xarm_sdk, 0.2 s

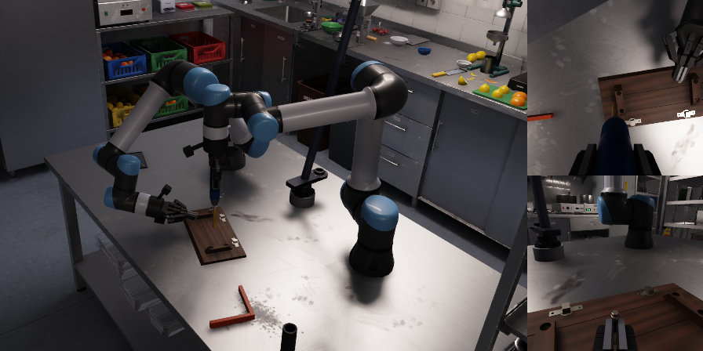R 466 -78 825, -75 63 -20, 64 77 2, 2. L 474 88 1059, 1 0 -100, -45 -89 0, 32. Camera 1267 1269 1892, -56 -67 -50, -79 62 5
right.set_servo_cartesian([465.7, -78.5, 825.1, 174.5, -78.5, 145.7])
right.set_gripper_position(19)
left.set_servo_cartesian([473.8, 87.8, 1059.3, -179.8, -0.4, -27.0])
left.set_gripper_position(322)

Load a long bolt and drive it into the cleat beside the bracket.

right.set_servo_cartesian([465.6, -78.8, 824.5, 174.4, -78.4, 145.5])
right.set_gripper_position(0)
left.set_servo_cartesian([464.8, 35.6, 1057.3, -180.2, -0.6, -30.0])
left.set_gripper_position(225)
